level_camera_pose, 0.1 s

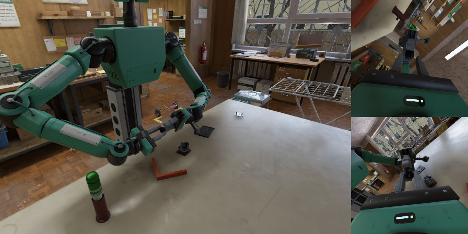R -71 425 718, 69 0 72, 63 50 -60, 25. L -55 421 742, -70 0 -71, 36 -87 -35, 37. Base. Camera 602, -1 45 89, 100 2 0
R482606430569500572563550440025 L486605435430500429536413465037 B500500500

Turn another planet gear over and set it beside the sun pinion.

R482606430569500572563550440000 L485605434
